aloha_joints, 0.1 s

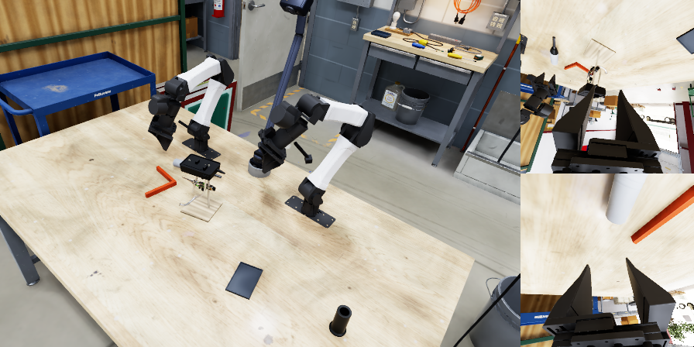R joints 0 -33 136 60 107 44, 232 -321 89, 29 -30 -91, 73 68 1, 60. L joints 23 -34 106 71 72 -22, 230 187 239, 40 -51 -76, 78 63 0, 40. Camera 1019 725 921, -65 -46 -60, -63 77 9
[0.400, -0.589, 1.852, 1.234, 1.254, -0.386, 0.53, -0.002, -0.583, 2.366, 1.046, 1.871, 0.774, 0.80]

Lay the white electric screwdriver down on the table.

done
